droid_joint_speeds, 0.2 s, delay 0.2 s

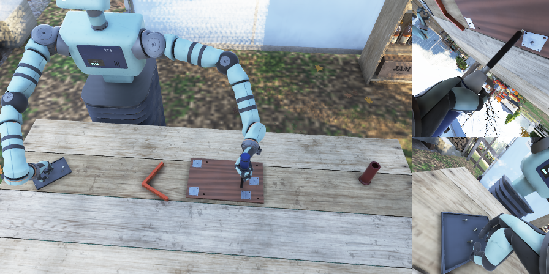R joints 79 29 -74 38 153 -132 -98, 535 -188 781, 0 0 -100, -98 18 0, 4, tips 15 27 90, 15 52 92, 5 36 62. L joints 51 90 -84 63 48 50 -63, 579 632 922, 90 42 -8, -41 90 12, 0, tips 31 -55 86, 17 -29 60, 4 -28 60. Torso joints 208. Base. Camera 1201 517 1905, -63 -5 -77, -7 100 0

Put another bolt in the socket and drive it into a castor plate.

[0.00, -0.01, 0.00, -0.01, 0.00, 0.00, 0.00, 0.95, 0.000, 0.000, 0.000, 0.000, 0.000, 0.000, 0.000, 0.000, 0.000, 0.03, -0.10, -0.02, -0.16, -0.08, 0.03, 0.08, 1.00, 0.000, 0.000, 0.000, 0.000, 0.000, 0.000, 0.000, 0.000, 0.000, 0.000, 0.000, 0.000, 0.00]
